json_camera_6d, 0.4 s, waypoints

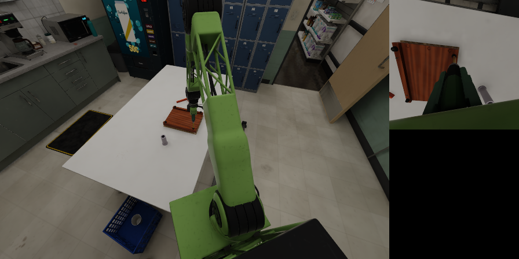R -11 -88 1106, 0 65 76, 6 76 -65, 27. Base. Head -19 50. Camera 964, 0 -64 -77
{"arm": {"position": [-0.011, -0.088, 1.106], "rotation": [0.998, -0.044, 0.037, 0.058, 0.761, -0.646], "gripper": 0.027}, "base": [0.000, 0.000, 0.000], "head": [-0.335, 0.872]}

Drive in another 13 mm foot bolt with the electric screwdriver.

{"arm": {"position": [-0.010, -0.085, 1.104], "rotation": [0.998, -0.045, 0.037, 0.058, 0.761, -0.646], "gripper": 0.000}, "base": [0.000, 0.000, 0.000], "head": [-0.333, 0.872]}
